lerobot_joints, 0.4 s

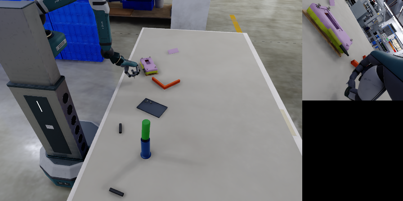R joints 79 59 122 -49 -15, 160 -480 798, -12 -23 -97, 39 -90 17, 0, tips 17 38 106, 19 52 108, 7 43 68. Torso joints 710. Base. Camera -902 -732 1551, 74 10 -66, 14 -99 0
{"j1.pos": 78.9, "j2.pos": 58.7, "j3.pos": 122.1, "j4.pos": -48.7, "j5.pos": -15.2, "grip.pos": 0, "thumb_x.pos": 17.2, "thumb_y.pos": 37.6, "thumb_z.pos": 106.2, "index_x.pos": 19.1, "index_y.pos": 51.6, "index_z.pos": 107.7, "middle_x.pos": 6.7, "middle_y.pos": 43.4, "middle_z.pos": 68.0, "t1.pos": 710.3, "forward.pos": 0.0, "left.pos": 0.0, "turn_left.pos": 0.0}

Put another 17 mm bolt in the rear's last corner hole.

{"j1.pos": 79.9, "j2.pos": 56.1, "j3.pos": 120.4, "j4.pos": -37.6, "j5.pos": -1.5, "grip.pos": 0, "thumb_x.pos": 17.5, "thumb_y.pos": 39.6, "thumb_z.pos": 105.4, "index_x.pos": 19.4, "index_y.pos": 49.2, "index_z.pos": 106.3, "middle_x.pos": 6.6, "middle_y.pos": 43.4, "middle_z.pos": 68.1, "t1.pos": 710.3, "forward.pos": -0.2, "left.pos": 0.0, "turn_left.pos": 0.0}
